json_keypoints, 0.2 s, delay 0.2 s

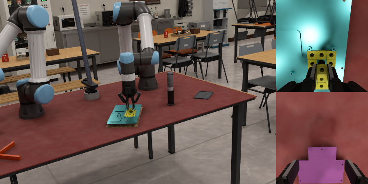R 269 -689 827, -10 8 -99, 77 63 -2, 81. L 469 49 826, 1 0 -100, 59 80 1, 19. Camera 1955 -729 1427, -83 47 -30, 51 86 -6
{"right": {"points": [280.9, -699.2, 946.2, 230.5, -721.3, 828.3, 308.2, -657.6, 826.0]}, "left": {"points": [468.0, 49.2, 945.6, 480.9, 64.4, 825.7, 457.9, 33.4, 825.5]}}

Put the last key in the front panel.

{"right": {"points": [281.1, -697.8, 941.3, 230.7, -721.6, 823.7, 307.7, -657.1, 820.6]}, "left": {"points": [468.0, 49.1, 945.5, 479.2, 61.9, 825.6, 459.8, 35.7, 825.5]}}
